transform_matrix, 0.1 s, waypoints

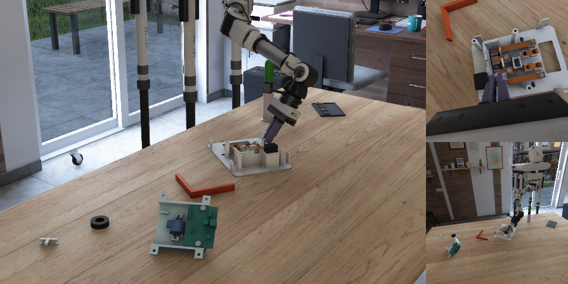R 716 -497 81, -28 -43 -86, -85 53 1, 5. Base. Camera 1671 -1985 779, -57 73 -37, 79 62 0
matrix: -0.452 -0.849 -0.276 0.716 -0.732 0.529 -0.429 -0.497 0.510 0.008 -0.860 0.081; gripper: 0.005
base: 0.000 0.000 0.000

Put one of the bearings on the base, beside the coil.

matrix: -0.451 -0.849 -0.276 0.716 -0.734 0.528 -0.427 -0.497 0.509 0.010 -0.861 0.079; gripper: 0.019
